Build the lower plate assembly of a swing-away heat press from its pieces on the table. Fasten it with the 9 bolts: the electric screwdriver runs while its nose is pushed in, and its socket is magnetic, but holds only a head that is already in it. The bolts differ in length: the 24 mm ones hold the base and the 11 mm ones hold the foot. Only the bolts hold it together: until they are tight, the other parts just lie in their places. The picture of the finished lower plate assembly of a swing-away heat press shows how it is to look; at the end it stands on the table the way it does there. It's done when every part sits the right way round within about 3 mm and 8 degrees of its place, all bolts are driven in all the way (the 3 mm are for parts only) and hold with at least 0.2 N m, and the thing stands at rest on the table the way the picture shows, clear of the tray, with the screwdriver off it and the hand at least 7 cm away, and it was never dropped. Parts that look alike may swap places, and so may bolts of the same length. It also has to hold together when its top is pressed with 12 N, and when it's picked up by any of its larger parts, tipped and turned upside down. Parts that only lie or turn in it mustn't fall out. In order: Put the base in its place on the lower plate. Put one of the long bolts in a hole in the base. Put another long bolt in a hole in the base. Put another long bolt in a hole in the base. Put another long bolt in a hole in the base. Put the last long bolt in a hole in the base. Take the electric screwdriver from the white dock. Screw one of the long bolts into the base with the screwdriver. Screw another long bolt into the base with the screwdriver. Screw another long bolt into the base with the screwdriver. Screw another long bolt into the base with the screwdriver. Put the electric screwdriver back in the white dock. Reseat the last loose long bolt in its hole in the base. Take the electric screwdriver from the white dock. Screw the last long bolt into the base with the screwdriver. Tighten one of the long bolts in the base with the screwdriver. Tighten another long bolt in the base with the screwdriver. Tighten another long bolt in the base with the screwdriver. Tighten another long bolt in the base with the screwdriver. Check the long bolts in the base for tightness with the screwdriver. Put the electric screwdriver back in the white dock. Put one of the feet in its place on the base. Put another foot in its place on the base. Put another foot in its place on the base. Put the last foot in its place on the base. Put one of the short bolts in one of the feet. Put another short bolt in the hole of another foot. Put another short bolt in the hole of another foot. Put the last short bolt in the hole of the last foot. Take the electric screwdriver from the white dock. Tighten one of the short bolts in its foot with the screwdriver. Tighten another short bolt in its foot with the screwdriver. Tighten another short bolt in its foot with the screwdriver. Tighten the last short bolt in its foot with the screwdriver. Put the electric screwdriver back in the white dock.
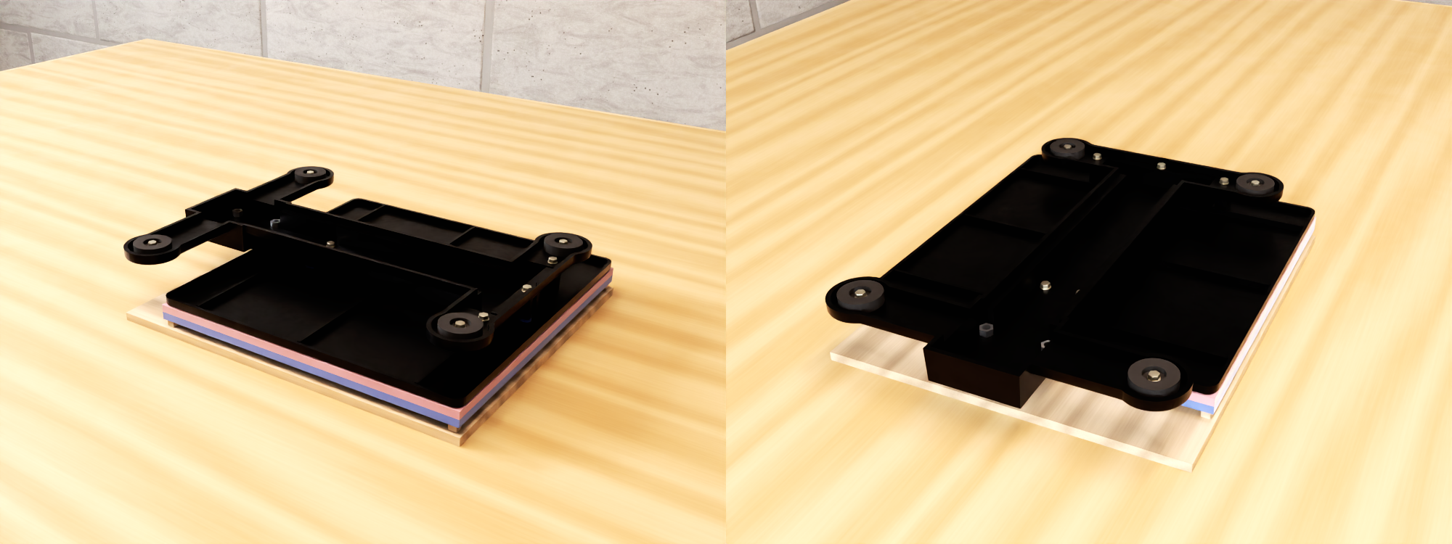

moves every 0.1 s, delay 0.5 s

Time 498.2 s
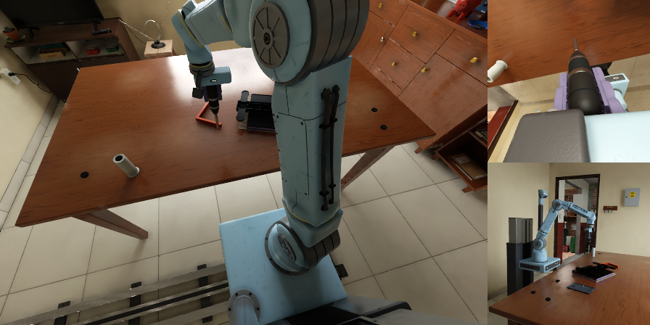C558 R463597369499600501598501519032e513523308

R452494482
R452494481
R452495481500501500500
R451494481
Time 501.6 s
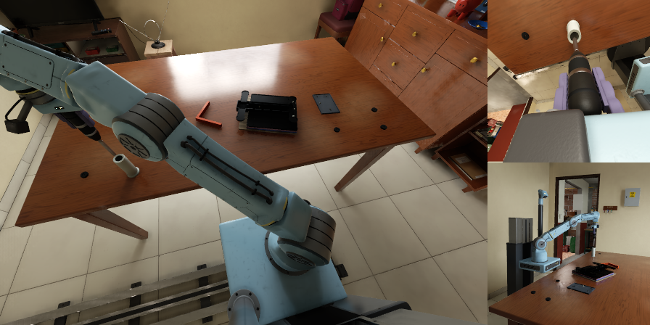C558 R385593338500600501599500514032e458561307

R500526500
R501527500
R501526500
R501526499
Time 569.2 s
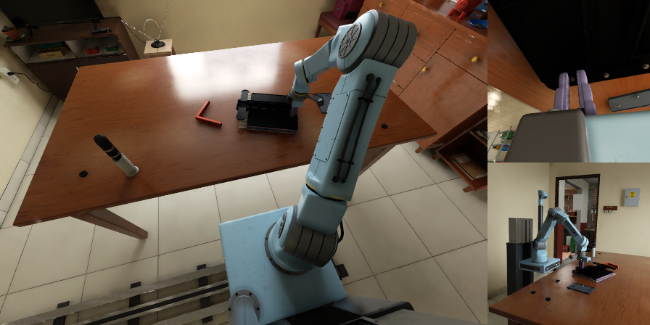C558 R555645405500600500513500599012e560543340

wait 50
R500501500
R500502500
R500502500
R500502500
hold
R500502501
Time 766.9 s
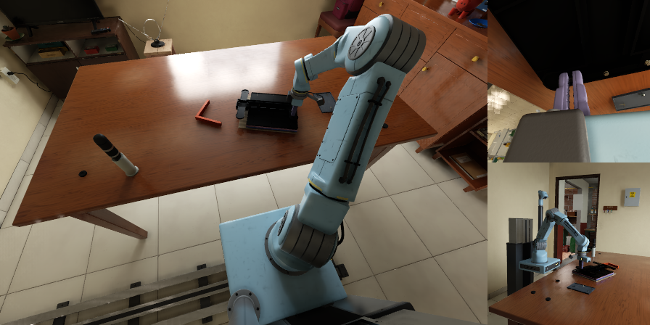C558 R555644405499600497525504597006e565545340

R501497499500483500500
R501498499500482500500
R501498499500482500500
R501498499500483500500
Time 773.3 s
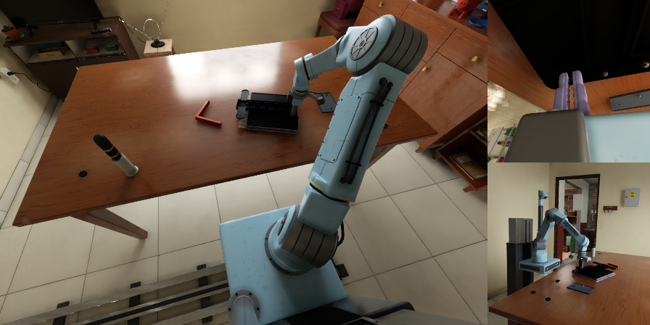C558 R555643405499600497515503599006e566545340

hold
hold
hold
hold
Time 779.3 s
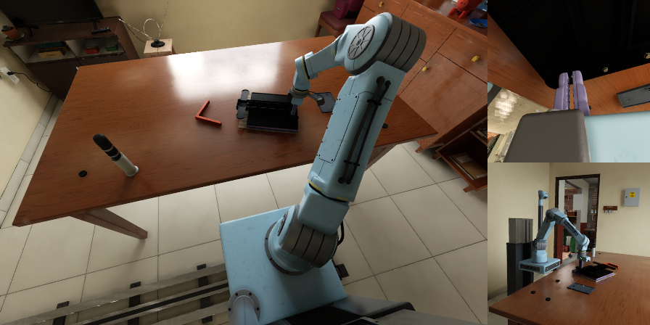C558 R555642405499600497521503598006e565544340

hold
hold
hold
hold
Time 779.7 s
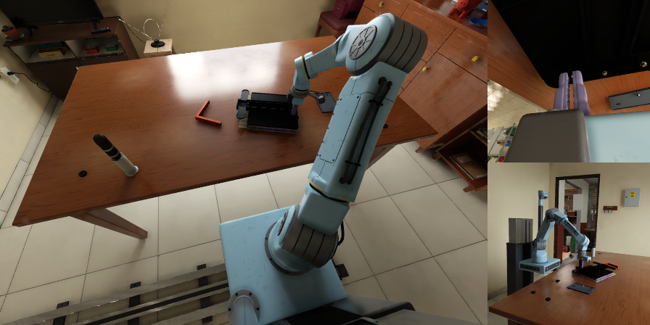C558 R555642405500600497514503599006e565545340

hold
hold
hold
hold
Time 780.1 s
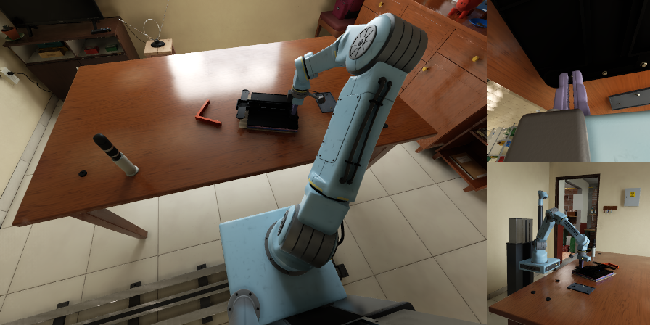C558 R555642405500600497514503599006e565545340

hold
hold
hold
hold
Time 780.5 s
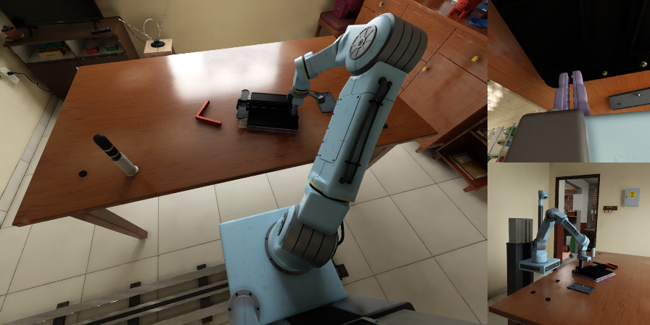C558 R555642405500600497514503599006e565545340

hold
hold
hold
hold
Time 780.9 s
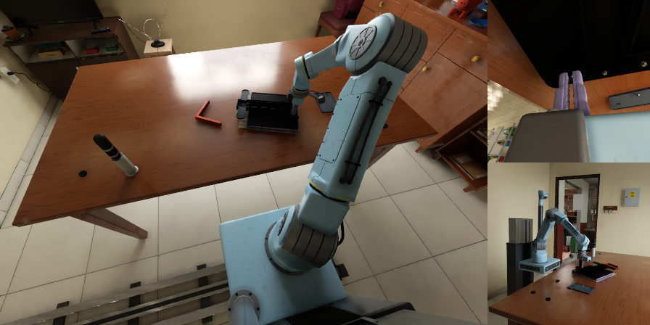C558 R555642405500600497514503599006e565545340

hold
hold
hold
hold
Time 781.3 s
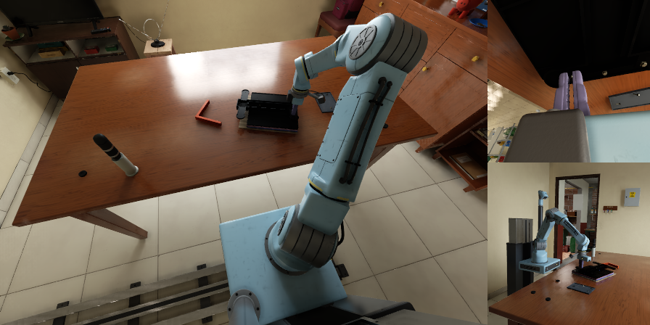C558 R555642405500600497514503599006e565545340

hold
hold
hold
hold
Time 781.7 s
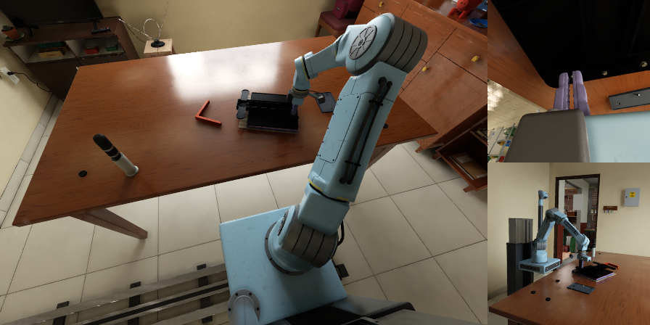C558 R555642405500600497514503599006e565545340

hold
hold
hold
hold
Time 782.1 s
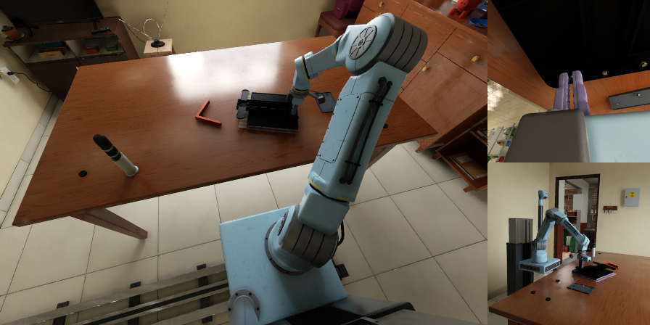C558 R555642405500600497514503599006e565545340

hold
hold
hold
hold
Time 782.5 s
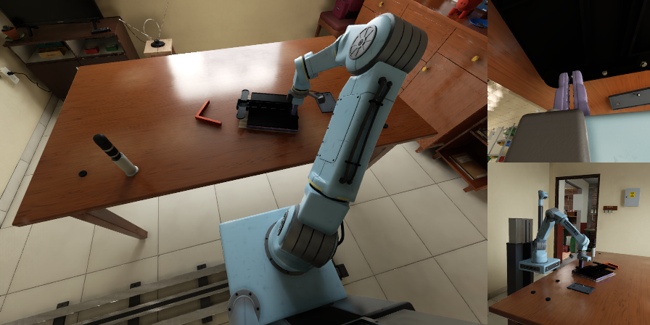C558 R555642405500600497514503599006e565545340

hold
hold
hold
hold
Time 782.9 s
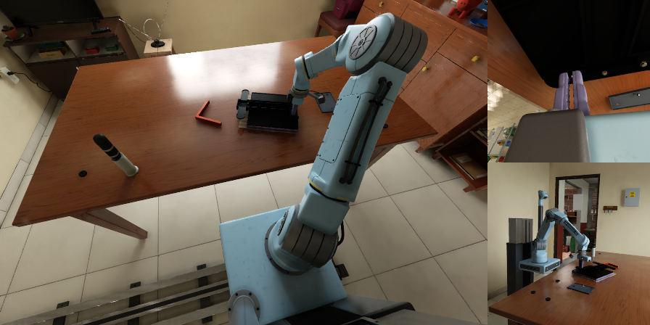C558 R555642405500600497514503599006e565545340

hold
hold
hold
hold
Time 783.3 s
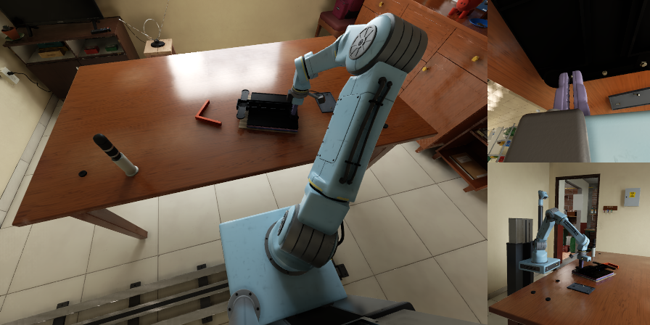C558 R555642405500600497514503599006e565545340

hold
hold
hold
hold
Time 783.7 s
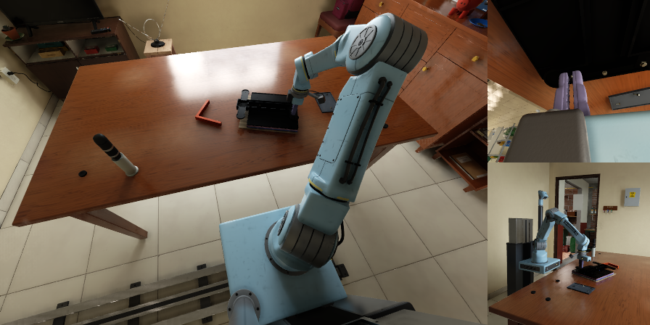C558 R555642405500600497514503599006e565545340

hold
hold
hold
hold
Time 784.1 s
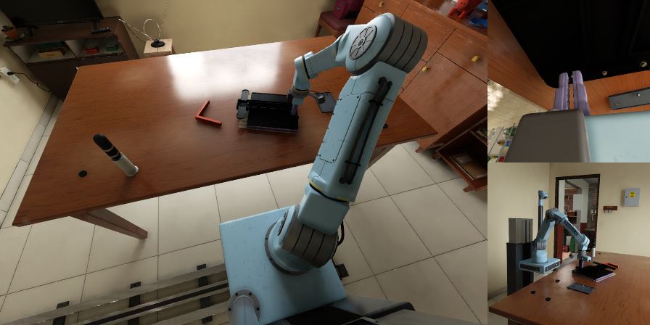C558 R555642405500600497514503599006e565545340

hold
hold
hold
hold
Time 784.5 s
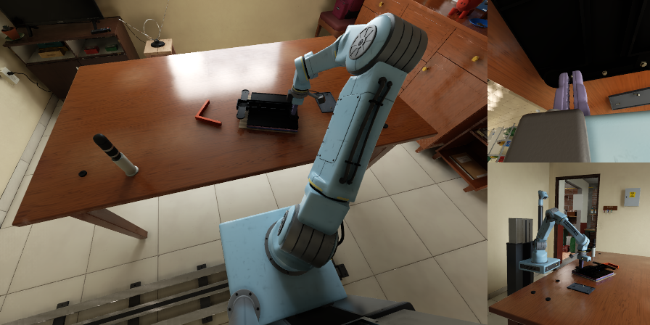C558 R555642405500600497514503599006e565545340

hold
hold
hold
hold
hold
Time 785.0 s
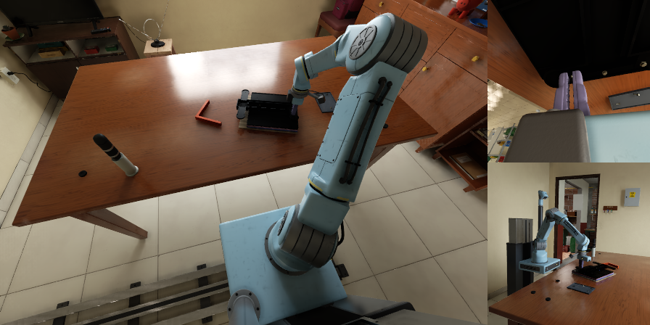C558 R555642405500600497514503599006e565545340

hold
hold
hold
hold
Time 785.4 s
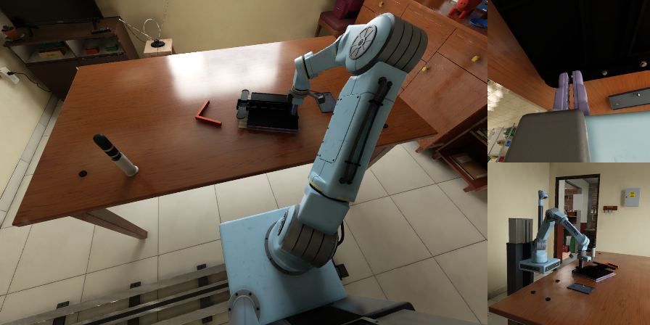C558 R555642405500600497514503599006e565545340

hold
hold
R500498499500496500500
R500498499500489500500
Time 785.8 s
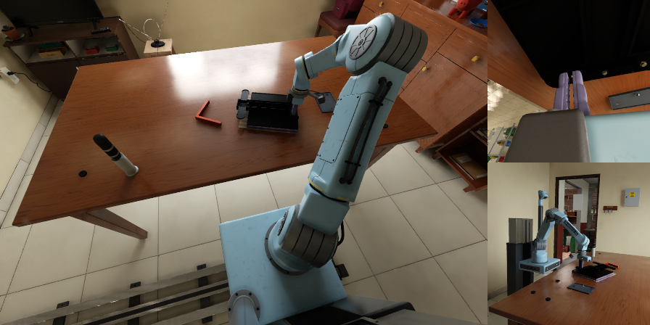C558 R555642405500600497514503599006e565545340

R501498499500484500500
R501498499500482500500
R501498499500482500500
R501498500500484500500
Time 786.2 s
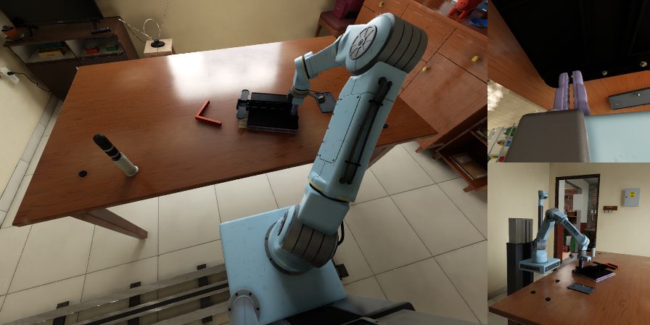C558 R555642405500600497512503599006e565545339

hold
R500498500501504500500
R499498500501513500500
R499498500500516499500
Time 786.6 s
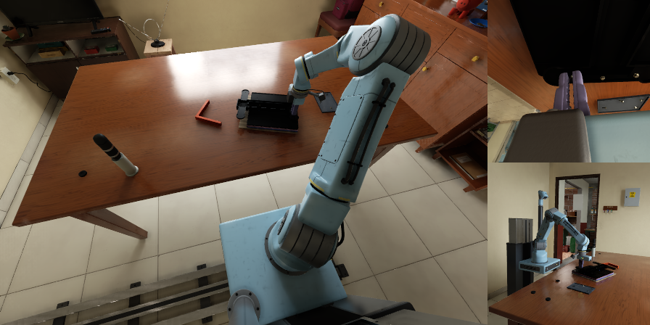C558 R555642404500600497487503599006e567545339

R499498500499517499500
R499498500500518500500
R500498500500518500500
R500498500500518500500e498499500
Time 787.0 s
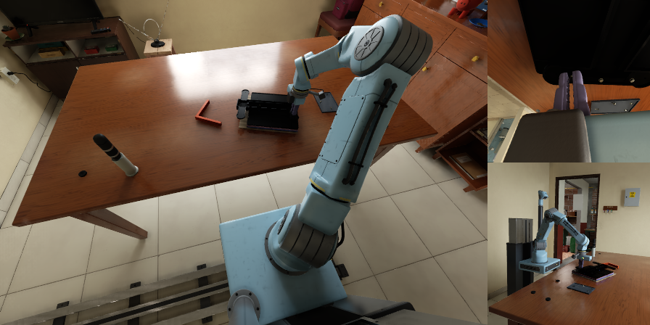C558 R555642405500600497488503599006e567545339

R499498500500518500500
R499498500500518500500
R499498499499518499500
R499498499499516500500
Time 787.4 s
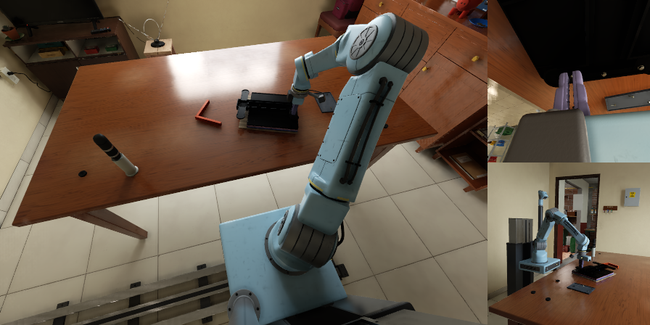C558 R555642405499600497514503599006e565544339

R500498499500509500500
R500498499500497500500
R501498499500487499500
R501498499500483499500
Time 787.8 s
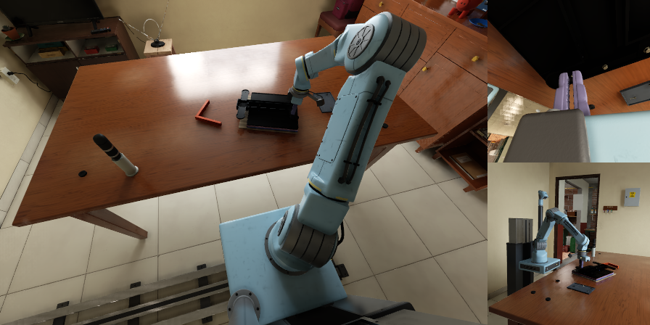C558 R555642405499600497541503591006e563544340

R501498499500482500500
R501498499500482500500
R501498500500482500500
R501498500500482499500
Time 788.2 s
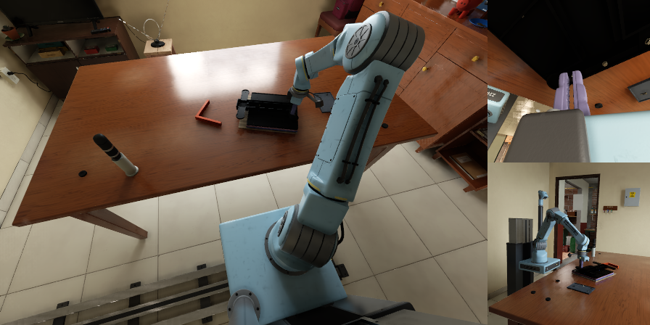C558 R554642405499600497537503593006e563544339

R502498500500482500500
R501498499500482500500
R501498500501482500500
R501498500501484500500
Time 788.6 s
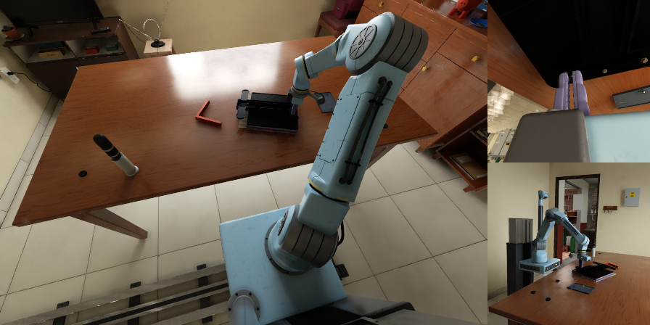C558 R554642405499600497514504599006e566544339

R500498500500491500500
R500498500500504500500
R499498500500513500500
R499498500500517500500
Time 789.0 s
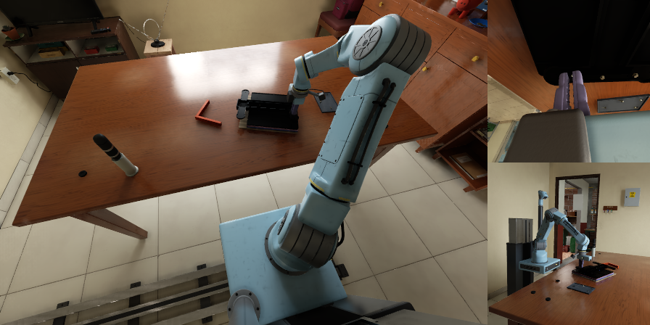C558 R555642404500600497487503599006e567545339

R499498500500518499500
R499498500500518499500
R499498500500518500500
R499498500500518500500
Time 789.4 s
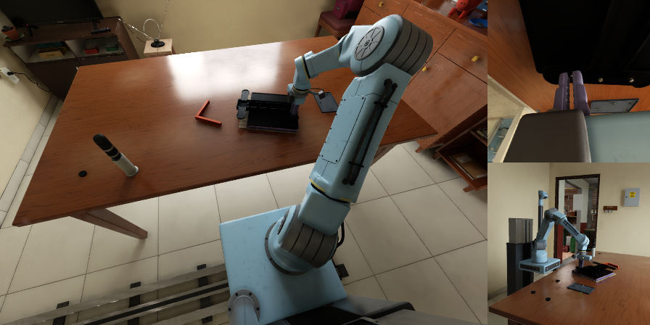C558 R555642405500600497488503599006e567545339

R499498500500518500500e498498500
R499498500500518500500
R500498500500518500500
R500498500499516500500
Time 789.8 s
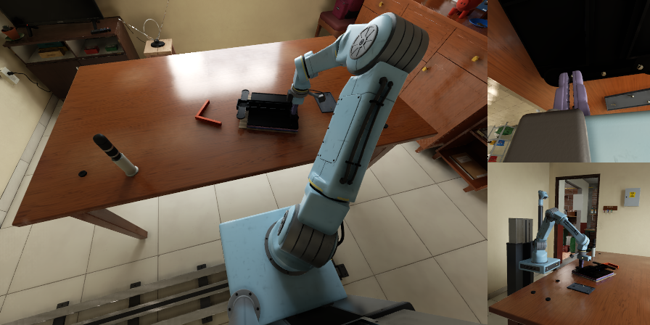C558 R555641405499600497518503598006e565544339

hold
R500498499500496499500
R500498499500487499500
R501498499500483500500
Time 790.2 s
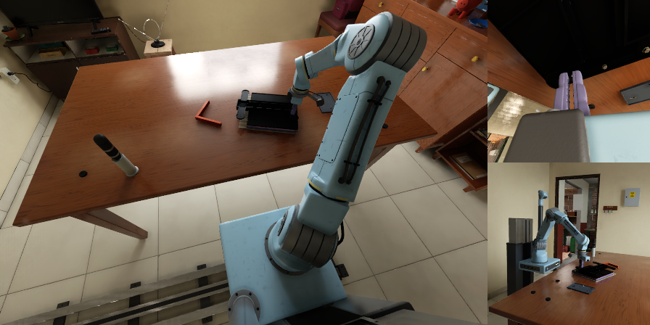C558 R554642405498600498541503591006e564544339

R501498499500483500500
R501498499500483500500
R501498499500486500500
R501498500500492500500
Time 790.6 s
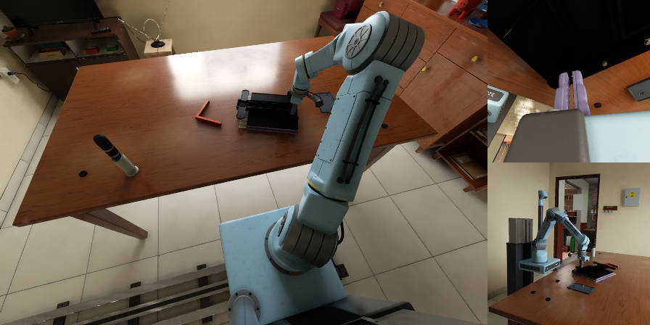C558 R554642405499600497539503592006e564544340

hold
hold
hold
hold
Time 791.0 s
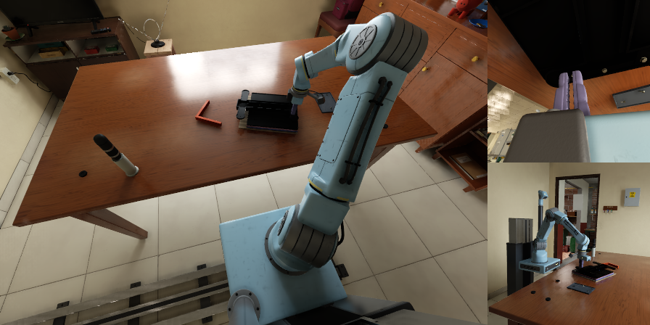C558 R554642405499600496516504599006e566544339

hold
hold
hold
hold
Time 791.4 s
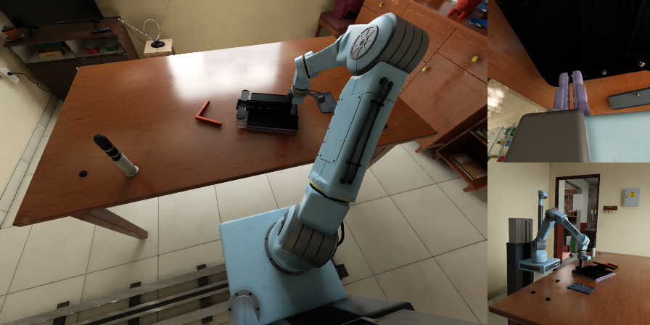C558 R554642405499600496514504599006e566545339

hold
hold
hold
hold
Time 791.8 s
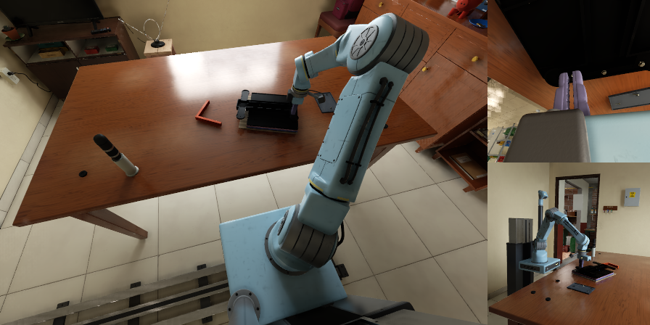C558 R554642405499600496514504599006e566545339

hold
hold
hold
hold
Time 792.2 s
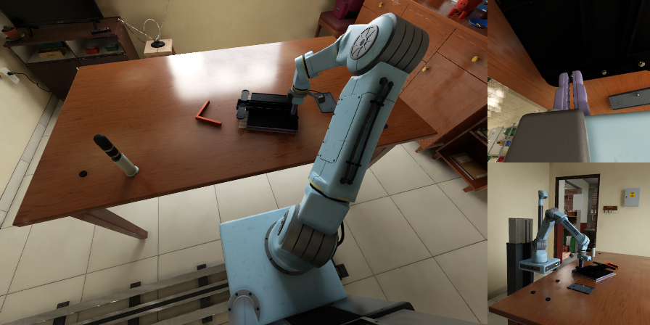C558 R554641405499600496514504599006e566545339

hold
hold
hold
hold
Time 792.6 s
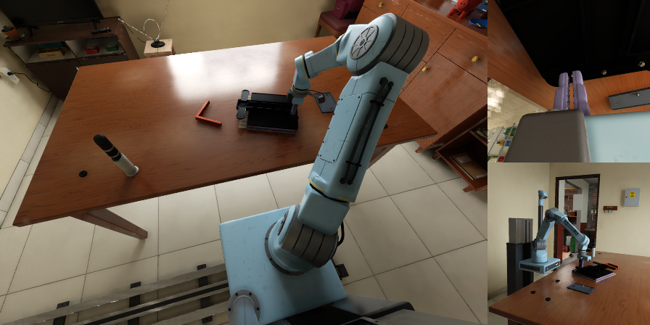C558 R554641405499600496514504599006e566545339

hold
hold
hold
hold
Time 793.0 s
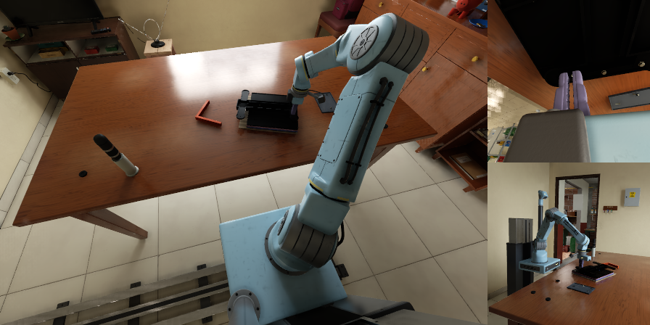C558 R554641405499600496514504599006e566545339

hold
hold
hold
hold
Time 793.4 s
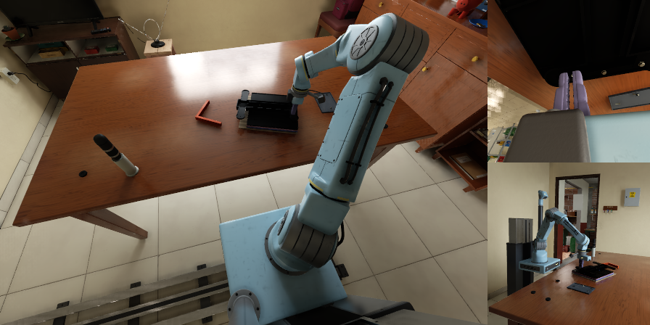C558 R554641405499600496514504599006e566545339

hold
hold
hold
hold
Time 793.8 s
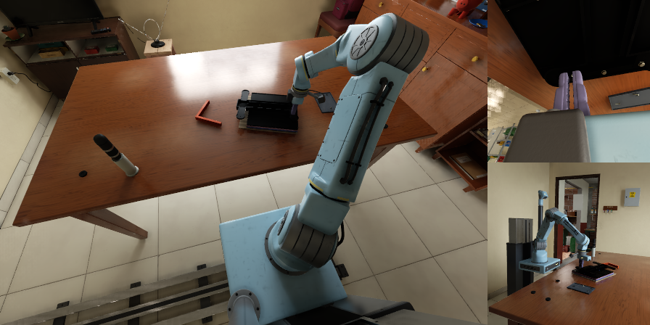C558 R554641405499600496514504599006e566545339

hold
hold
hold
hold
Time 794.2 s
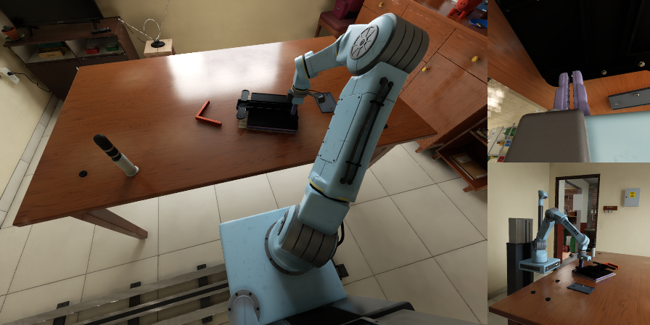C558 R554641405499600496514504599006e566545339

hold
hold
hold
hold
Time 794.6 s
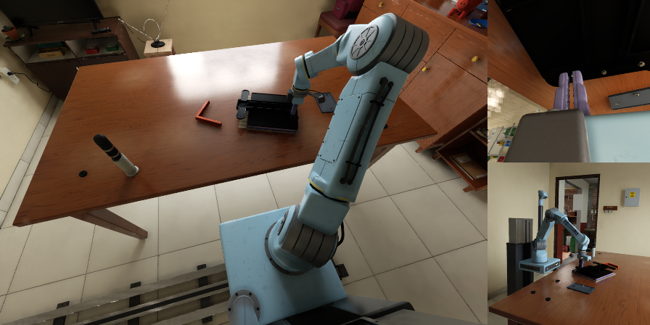C558 R554641405499600496514504599006e566545339

hold
hold
hold
hold
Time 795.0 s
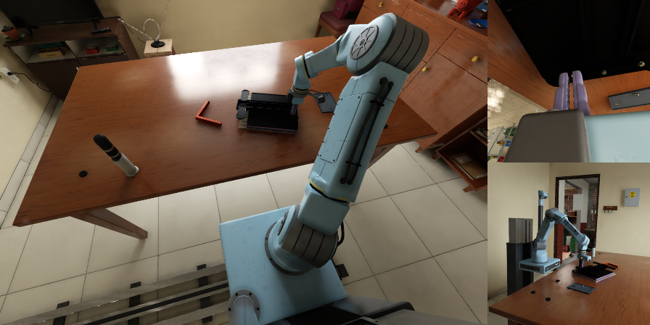C558 R554641405499600496514504599006e566545339

hold
hold
hold
hold
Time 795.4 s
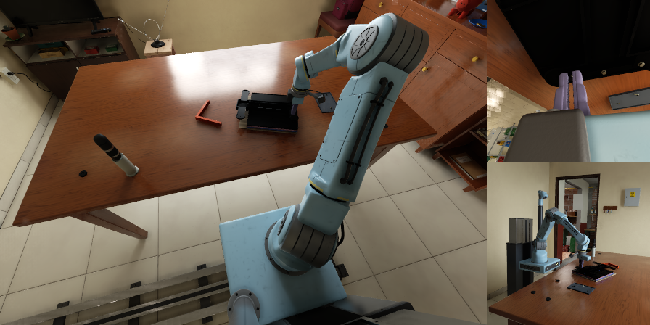C558 R554641405499600496514504599006e566545339

hold
hold
hold
hold
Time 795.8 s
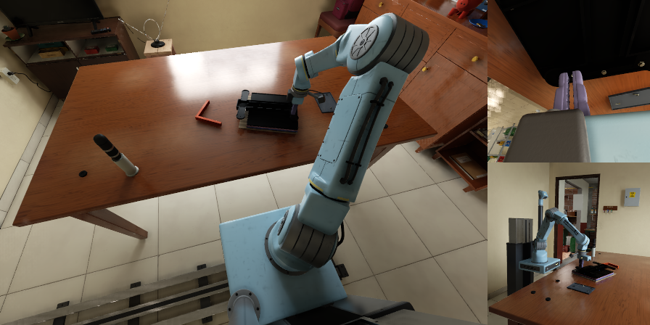C558 R554641405499600496514504599006e566545339

hold
hold
hold
hold
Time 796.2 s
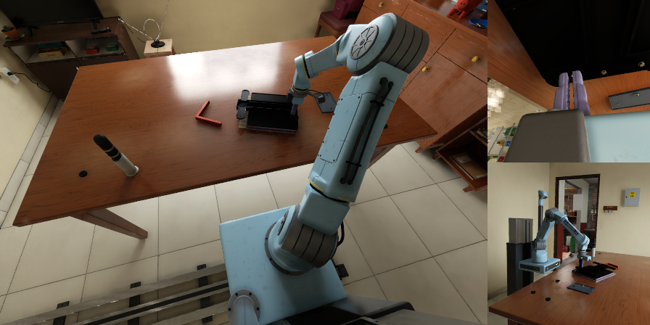C558 R554641405499600496514504599006e566545339

hold
hold
hold
hold
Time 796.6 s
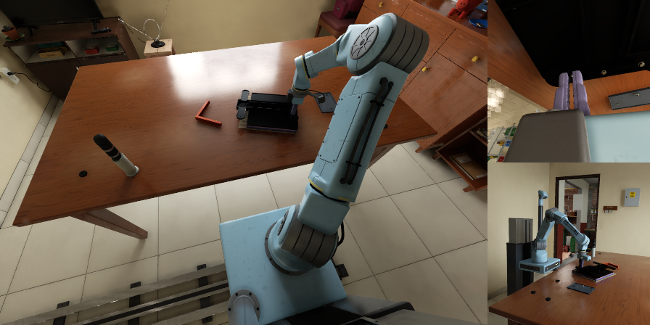C558 R554641405499600496514504599006e566545339

hold
hold
R501499500501499499500
R501499500501492499500
R501499499500486499500
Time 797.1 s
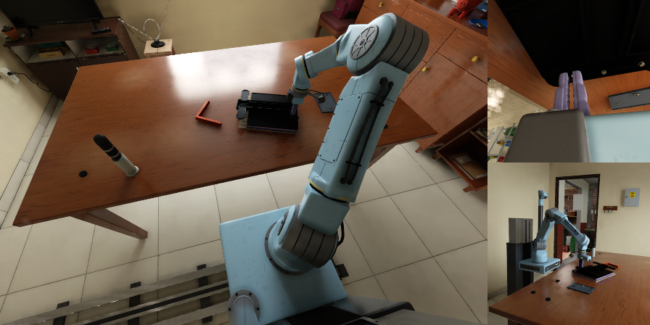C558 R554641405499600496514504599006e566545339

R501499499500483500500
R501499500500486500500
R501499500500498500500
R500499501500511499500
